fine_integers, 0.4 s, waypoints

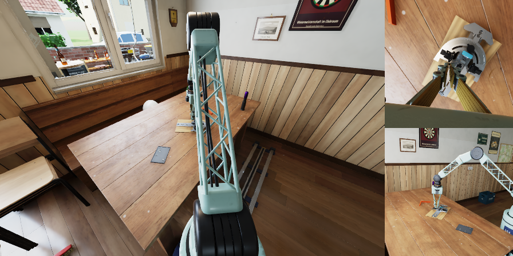R 582 -691 833, 2 0 -100, -79 62 -2, 6. Base. Head -56 37. Camera 29 138 1456, 45 -67 -60, -83 -56 0
58190,-69135,83321,-13651,28073,-221,609,0,0,0,-9805,6412

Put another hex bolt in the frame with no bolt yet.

58175,-69455,81982,-13455,28248,-512,617,-2,-14,-2,-9798,6414
